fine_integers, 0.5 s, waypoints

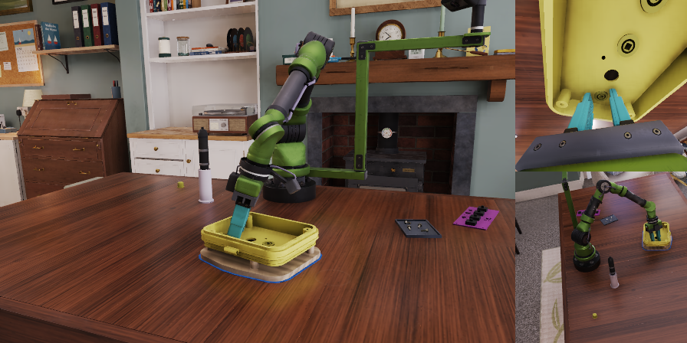R 451 30 47, 7 -31 -95, 97 25 -1, 31. Camera 1210 401 343, -90 -38 -20, -38 92 -2
45062,2983,4724,17591,22814,-2995,3149

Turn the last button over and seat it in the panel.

44708,2380,7374,17431,23047,-3058,3149
